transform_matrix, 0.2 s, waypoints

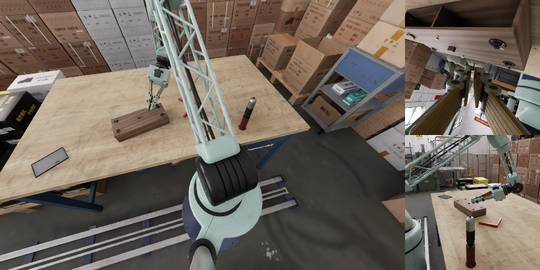R 575 -201 114, -30 88 -38, -88 -41 -24, 6. Base. Camera 17 148 668, 29 -49 -82, -86 -51 0
matrix: 0.365 -0.881 -0.300 0.575 -0.260 -0.406 0.876 -0.201 -0.894 -0.242 -0.377 0.114; gripper: 0.006
base: 0.000 0.000 0.000

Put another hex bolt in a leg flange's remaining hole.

matrix: 0.042 -0.993 -0.115 0.530 -0.100 -0.119 0.988 -0.240 -0.994 -0.030 -0.105 0.099; gripper: 0.000
